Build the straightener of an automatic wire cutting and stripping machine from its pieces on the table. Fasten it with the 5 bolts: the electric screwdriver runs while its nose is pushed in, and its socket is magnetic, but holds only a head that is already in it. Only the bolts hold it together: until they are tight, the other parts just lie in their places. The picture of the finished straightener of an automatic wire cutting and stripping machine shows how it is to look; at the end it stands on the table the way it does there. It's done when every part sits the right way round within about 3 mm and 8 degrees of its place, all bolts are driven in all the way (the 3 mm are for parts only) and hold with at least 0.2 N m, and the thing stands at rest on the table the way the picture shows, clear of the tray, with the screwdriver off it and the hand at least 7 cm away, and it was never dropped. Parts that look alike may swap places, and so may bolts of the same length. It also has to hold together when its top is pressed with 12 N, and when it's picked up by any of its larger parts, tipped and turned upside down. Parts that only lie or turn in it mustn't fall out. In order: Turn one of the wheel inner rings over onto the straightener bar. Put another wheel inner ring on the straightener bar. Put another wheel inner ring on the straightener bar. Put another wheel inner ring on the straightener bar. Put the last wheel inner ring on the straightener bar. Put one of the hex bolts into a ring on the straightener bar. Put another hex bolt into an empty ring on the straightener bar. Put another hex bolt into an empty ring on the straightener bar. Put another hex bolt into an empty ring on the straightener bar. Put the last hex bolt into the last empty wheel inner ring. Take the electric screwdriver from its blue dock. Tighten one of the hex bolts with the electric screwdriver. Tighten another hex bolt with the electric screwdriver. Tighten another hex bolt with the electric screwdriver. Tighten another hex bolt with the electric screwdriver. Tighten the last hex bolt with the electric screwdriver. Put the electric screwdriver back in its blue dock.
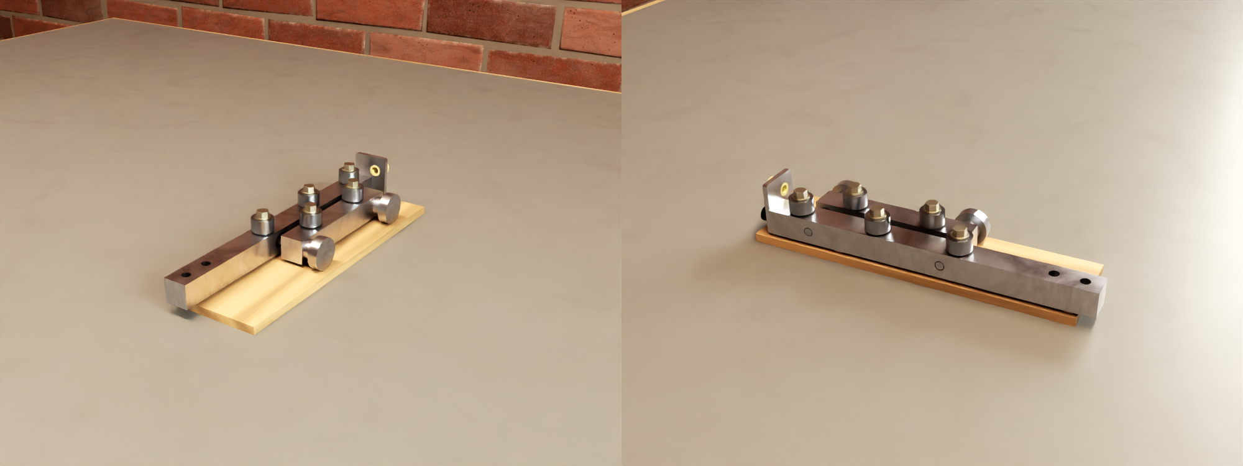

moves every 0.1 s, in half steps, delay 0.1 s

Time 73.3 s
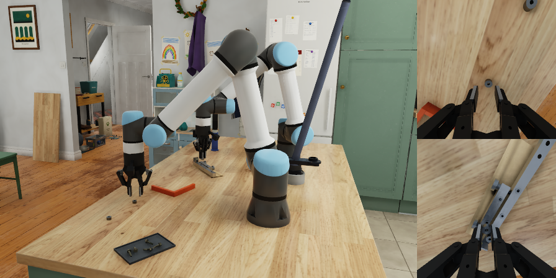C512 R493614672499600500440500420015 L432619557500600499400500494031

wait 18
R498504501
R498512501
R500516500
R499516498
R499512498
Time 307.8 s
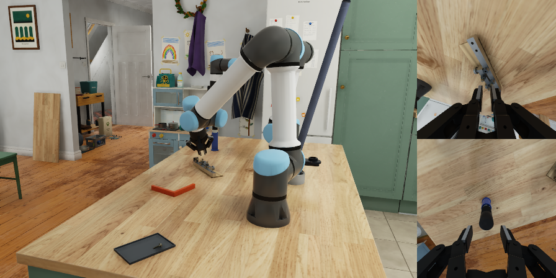C512 R510564764499600500440500420050 L492600639514585550403523488016

L481492413490438480500
L480494417490436480500
L480496422492434480500
L481498426492436480500
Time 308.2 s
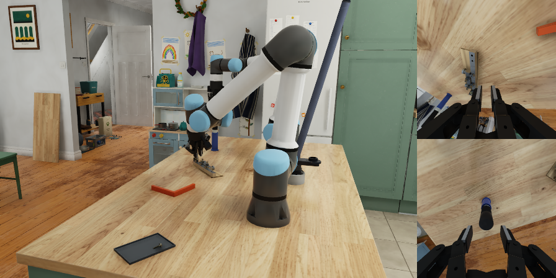C512 R510564764499600500440500420050 L488598621503587550424534445016

L482498427494436479500
L483498429496436480500
L482502432497436482500
L482504432497434482500
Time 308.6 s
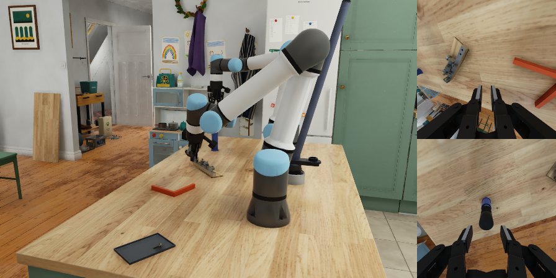C512 R510564764499600500440500420050 L484598604491588546470542414016

L482502432499434481500
L482502434499436481500
L483504436499434481500
L484506438502436482500
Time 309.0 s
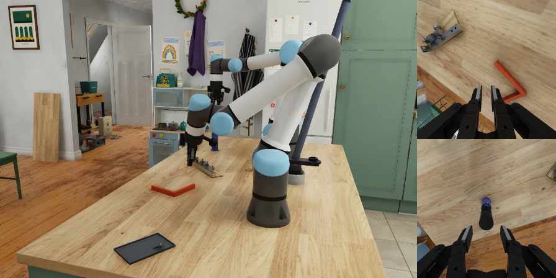C512 R510564764499600500440500420050 L480598591484590541514543411016

L483506436502436484500
L485506435502434484500
L486504437503434486500
L488504438506434487500
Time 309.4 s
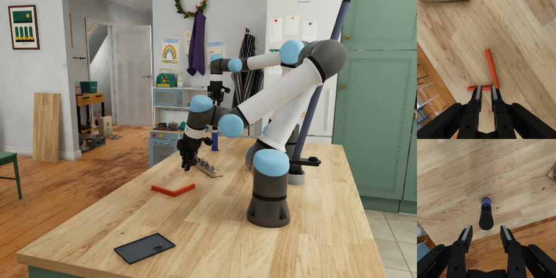C512 R510564764499600500440500420050 L477599575476591533563540434016

L488504438506434487500
L490504437506434487500
L492506436508434488500
L494506436508434488500
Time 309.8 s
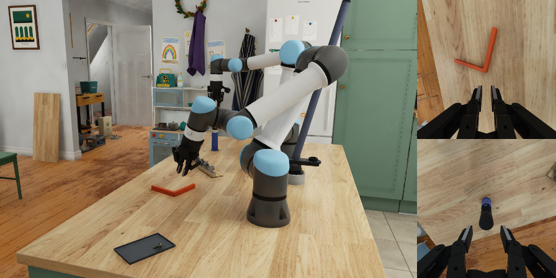C512 R510564764499600500440500420050 L475600564471592525588536470016

L494506436506434489500
L494504436507436491500
L496506435510434492500
L498506434510434492500
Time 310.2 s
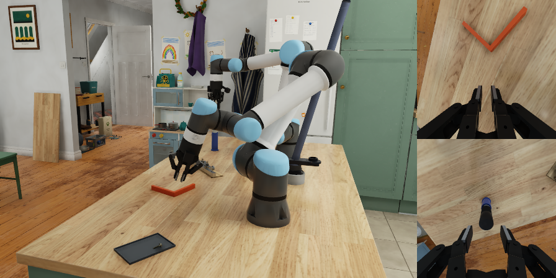C512 R510564764499600500440500420050 L474602548467593516593529524016

L499506432509434494500
L499504432509434494500
L501504431509434496500
L502506428509434496500
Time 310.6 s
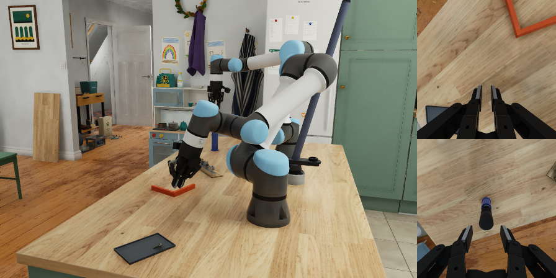C512 R510564764499600500440500420050 L474603533465594506570522568016

L503506426509434496500
L501506426510434498500
L500506425511434500500
L501508420511434500500
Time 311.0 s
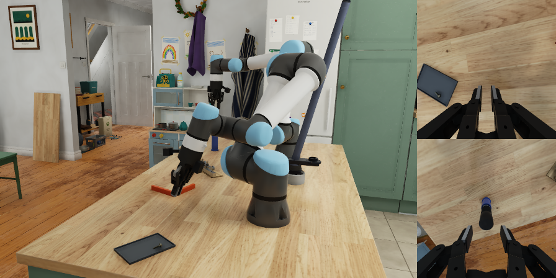C512 R510564764499600500440500420050 L474604517466594497529514595016

L499512416509434501500
L499516415509436501500
L498524413507436502500
L498530413508438503500
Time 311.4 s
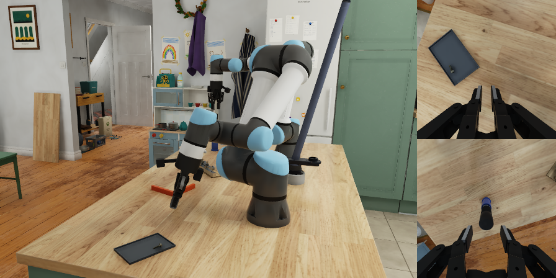C512 R510564764499600500440500420050 L474608498469594488480506598016

L495536422506448504500
L495538433503458503500
L495536448501468504500
L494532462501478504500
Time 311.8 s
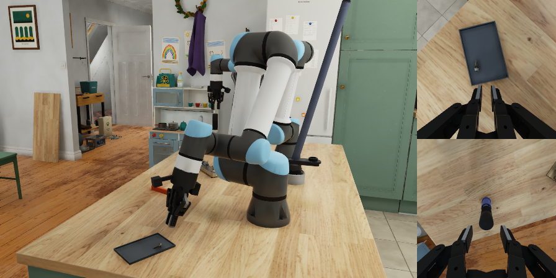C512 R510564764499600500440500420050 L473615485472595483451501587016

L495528472501488502500
L496520480498494501500
L498510490
hold
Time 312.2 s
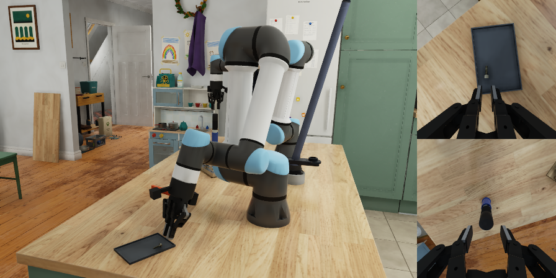C512 R510564764499600500440500420050 L473620479473594481443500582016

hold
hold
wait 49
L497500499
L495500498
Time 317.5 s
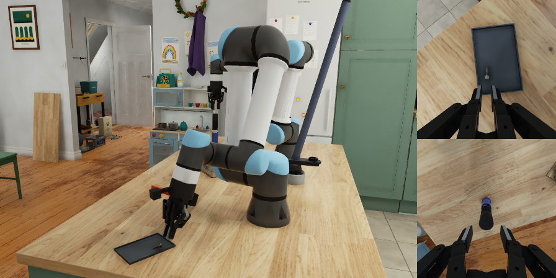C512 R510564764499600500440500420050 L473620479472594481444501583016

L491502495
L491502493
L490502495
L490502495
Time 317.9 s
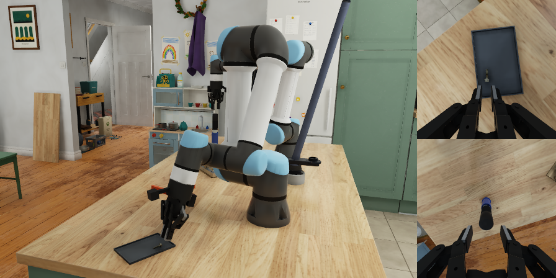C512 R510564764499600500440500420050 L471620478473594481444501583016

L491502495
L491502495500502500500
L491502493
L491502493
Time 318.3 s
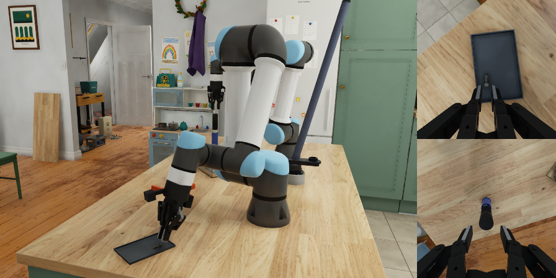C512 R510564764499600500440500420050 L469621477473594481444501583016

L490502495
L490502495
L491504495
L494508496
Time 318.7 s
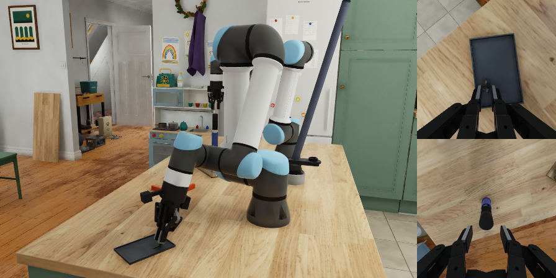C512 R510564764499600500440500420050 L467621475473594481444501583016

L497510497
L498508501
hold
L498502501
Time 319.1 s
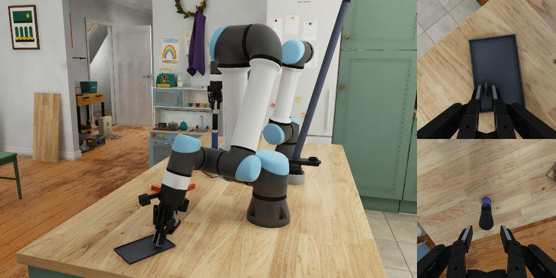C512 R510564764499600500440500420050 L466623475473594481444501583016

L498506501
L498510501
L500510500
L500506500
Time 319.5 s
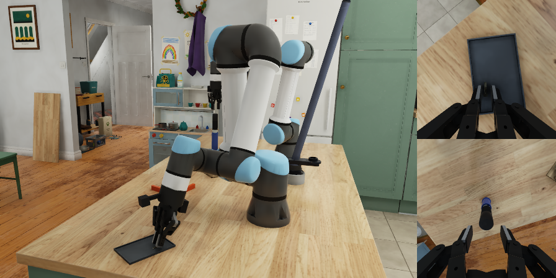C512 R510564764499600500440500420050 L465624475473594481444501583016

hold
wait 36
L500504500
hold
hold
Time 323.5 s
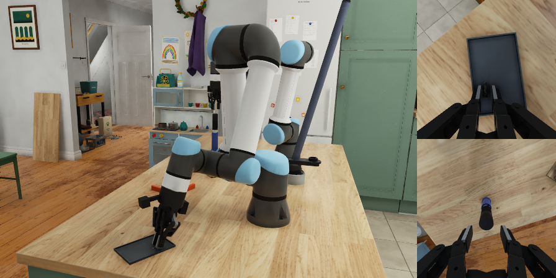C512 R510564764499600500440500420050 L466625475472594481444501583016

L501504502500500500484
hold
L502504499
hold
hold
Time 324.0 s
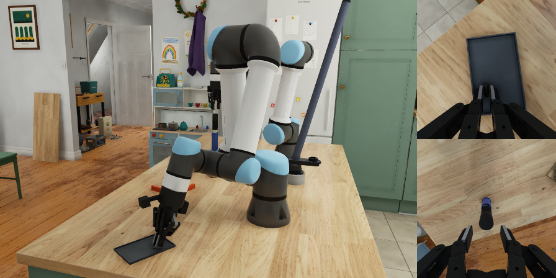C512 R510564764499600500440500420050 L466625475472594481444500583010

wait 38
L500502500
L500494500499506498500
L500486500501514497500
L500484500501524497500
L501490502502532495500
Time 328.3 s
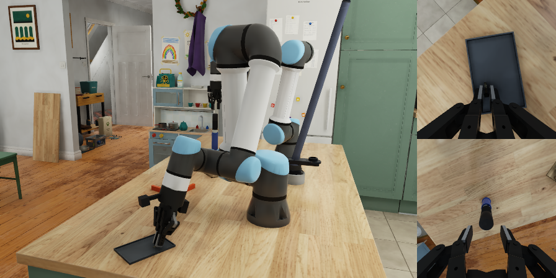C512 R510564764499600500440500420050 L466623475472594483451501587010

L498494501502536495500
L500494500501536497500
L500494500502536499500
L500496500502538499500
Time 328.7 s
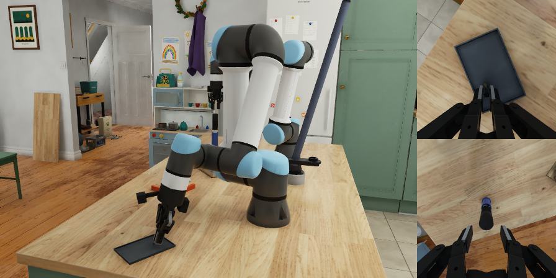C512 R510564764499600500440500420050 L466622476472595491472501596010

L500500500502538499500
L500502500501536502500
L500502500501536504500
L500504500501536504500
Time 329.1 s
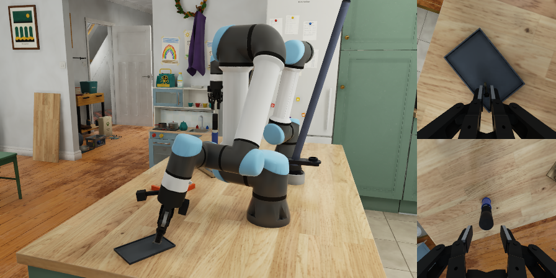C512 R510564764499600500440500420050 L466622476470595501503500600010

L500506500500536504500
L501510502500530506500
L501514502501516504500
L500516500
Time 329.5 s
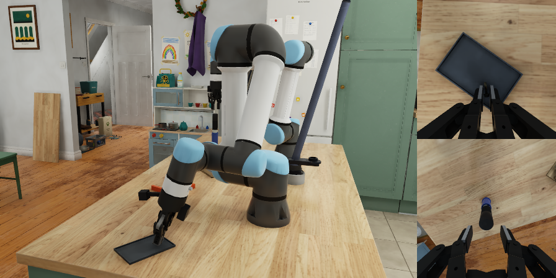C512 R510564764499600500440500420050 L466623476468594508526500597010

L500510500
L500504500498500501515
L500506500500500500505
hold
